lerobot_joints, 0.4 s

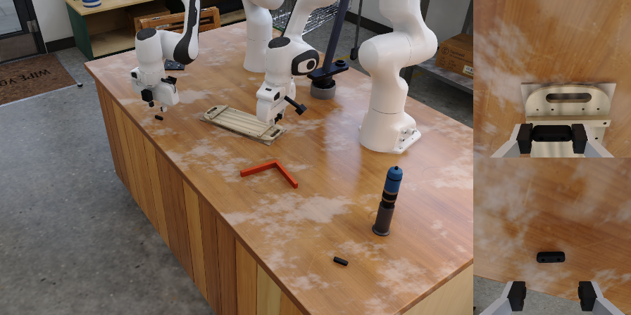R joints -1 34 15 117 -16 32 3, 632 -208 57, -1 0 -100, -37 93 0, 50. L joints 100 15 -48 159 45 15 -59, 329 121 64, 0 1 -100, 93 36 1, 36. Camera 1173 1180 917, -43 -67 -60, -84 55 -2
{"right_j1.pos": -0.6, "right_j2.pos": 33.9, "right_j3.pos": 14.9, "right_j4.pos": 116.7, "right_j5.pos": -15.6, "right_j6.pos": 31.5, "right_j7.pos": 3.4, "right_grip.pos": 62, "left_j1.pos": 100.2, "left_j2.pos": 14.8, "left_j3.pos": -47.7, "left_j4.pos": 159.1, "left_j5.pos": 44.9, "left_j6.pos": 15.2, "left_j7.pos": -58.5, "left_grip.pos": 45}

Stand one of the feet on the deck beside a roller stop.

{"right_j1.pos": -0.6, "right_j2.pos": 33.9, "right_j3.pos": 14.9, "right_j4.pos": 116.7, "right_j5.pos": -15.7, "right_j6.pos": 31.5, "right_j7.pos": 3.5, "right_grip.pos": 62, "left_j1.pos": 93.3, "left_j2.pos": 18.8, "left_j3.pos": -37.4, "left_j4.pos": 156.8, "left_j5.pos": 55.2, "left_j6.pos": 13.7, "left_j7.pos": -64.3, "left_grip.pos": 0}
